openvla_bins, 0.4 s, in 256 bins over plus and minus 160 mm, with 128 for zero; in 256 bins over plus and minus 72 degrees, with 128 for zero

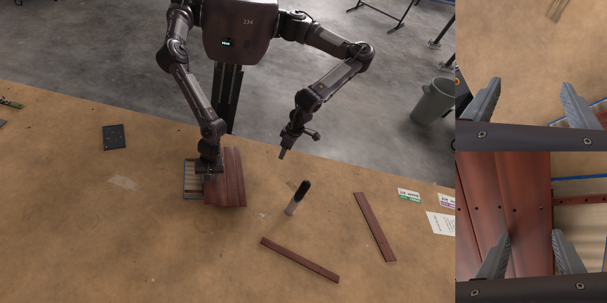R -76 116 1166, -5 63 78, -100 2 -8, 47. L 247 -2 1208, -13 63 77, -52 61 -59, 68. Base. Camera 1038, 12 -63 -77

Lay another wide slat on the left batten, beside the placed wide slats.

127 132 133 129 128 128 93 128 128 128 128 128 128 158 128 128 128
